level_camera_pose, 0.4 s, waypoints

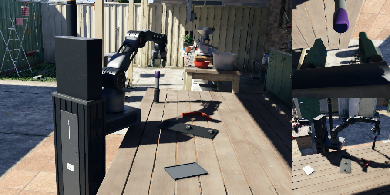R 94 299 2097, -3 98 21, -99 1 -17, 66. Base. Camera 571, 1 25 97, 100 -3 0
R523575774497598521401501483066 B500500500

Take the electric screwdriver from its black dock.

R523576774498598521402501483066
